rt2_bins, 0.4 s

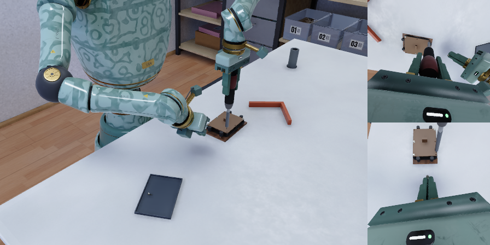R 484 -97 835, -1 68 -74, 97 19 16, 2. L 506 10 950, 0 0 -100, 0 -100 0, 34. Base. Camera 1022 -780 1446, -55 62 -55, 75 67 0

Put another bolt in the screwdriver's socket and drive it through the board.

0 118 183 121 166 163 104 255 128 128 128 128 128 128 198 128 128 128
